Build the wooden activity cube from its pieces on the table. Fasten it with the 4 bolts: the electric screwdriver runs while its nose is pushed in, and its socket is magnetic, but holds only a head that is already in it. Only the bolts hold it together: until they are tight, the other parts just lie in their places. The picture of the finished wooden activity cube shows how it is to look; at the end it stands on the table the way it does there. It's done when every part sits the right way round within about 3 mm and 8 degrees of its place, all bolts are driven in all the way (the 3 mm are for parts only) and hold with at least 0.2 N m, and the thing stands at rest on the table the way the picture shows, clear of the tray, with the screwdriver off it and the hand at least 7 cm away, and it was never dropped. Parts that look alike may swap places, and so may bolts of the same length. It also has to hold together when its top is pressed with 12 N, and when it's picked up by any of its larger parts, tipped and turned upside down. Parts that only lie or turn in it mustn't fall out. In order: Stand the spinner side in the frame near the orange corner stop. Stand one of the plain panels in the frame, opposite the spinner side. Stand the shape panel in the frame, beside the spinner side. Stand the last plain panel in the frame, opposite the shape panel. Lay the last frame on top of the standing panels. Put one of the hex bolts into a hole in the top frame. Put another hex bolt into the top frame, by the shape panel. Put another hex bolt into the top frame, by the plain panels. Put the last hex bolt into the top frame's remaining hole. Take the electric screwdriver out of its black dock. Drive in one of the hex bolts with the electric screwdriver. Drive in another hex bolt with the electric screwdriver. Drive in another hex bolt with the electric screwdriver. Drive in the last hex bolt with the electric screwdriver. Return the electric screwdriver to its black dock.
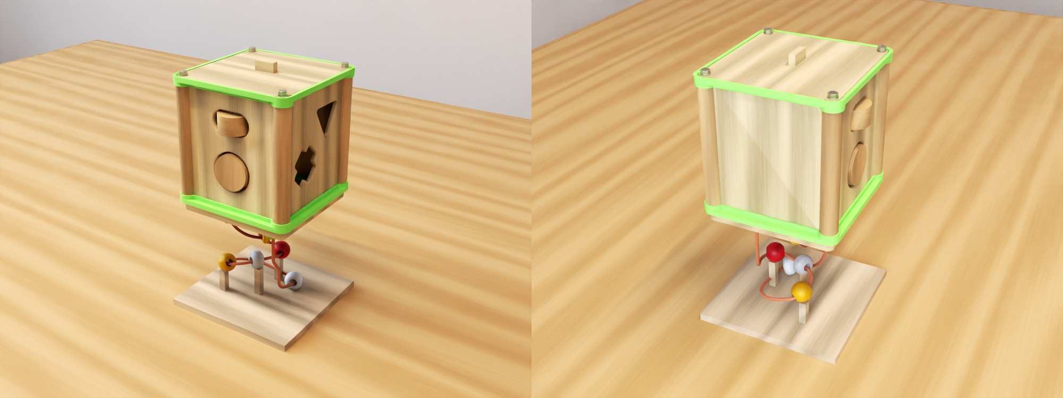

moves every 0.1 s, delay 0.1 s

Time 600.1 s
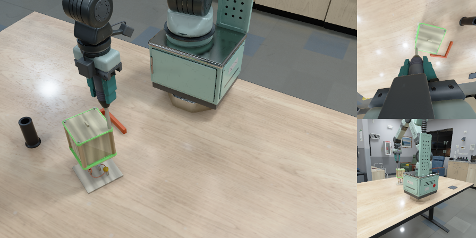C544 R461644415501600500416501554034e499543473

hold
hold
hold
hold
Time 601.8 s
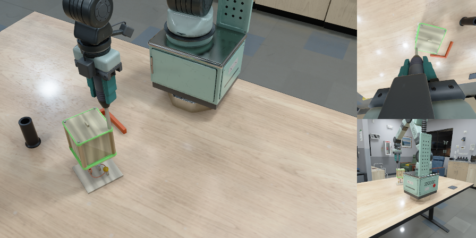C544 R461644415501600499416501554034e497543474

hold
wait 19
R501508501
R502504500
R502500500
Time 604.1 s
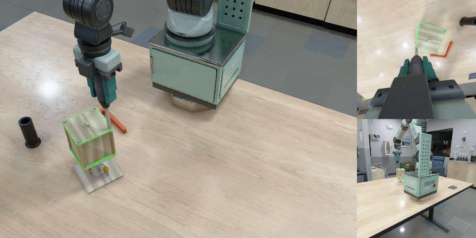C544 R461644415500600500416501554034e497543474

R501498500
R500498501499500498500
R498500503495500496500
R495500507491500493500
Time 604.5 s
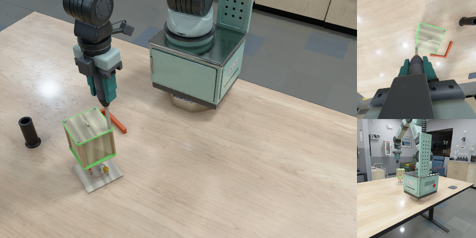C544 R461643415501600498416502554034e497542475

R493501512488500491500
R491502515487500490500
R491503514486500489500
R490504513485500489500
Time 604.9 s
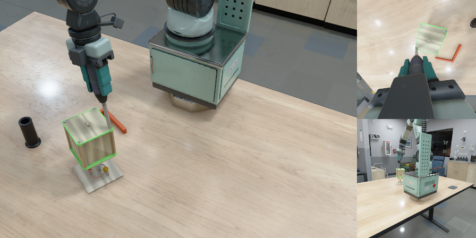C544 R457644420514597480418522552034e494540482

R491505512486500489500
R492505510489500491500
R493504508491500494500
R495500507494500496500
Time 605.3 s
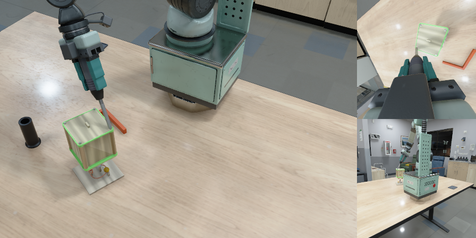C544 R454646425527588461423544546034e487541487

R496496506497500498500
R498494504
hold
hold
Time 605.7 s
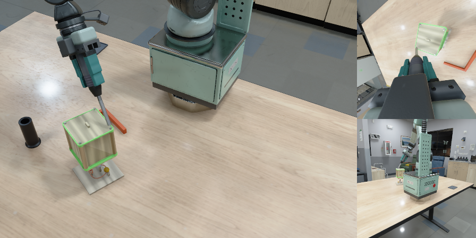C544 R453645427529586458424548544034e485541489

hold
hold
hold
hold
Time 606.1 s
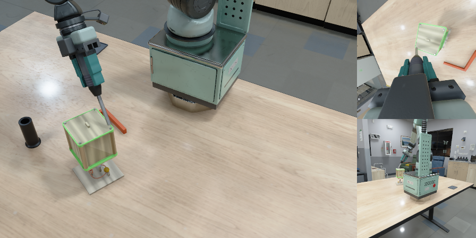C544 R453645427529586458424548544034e485541489

hold
hold
hold
hold
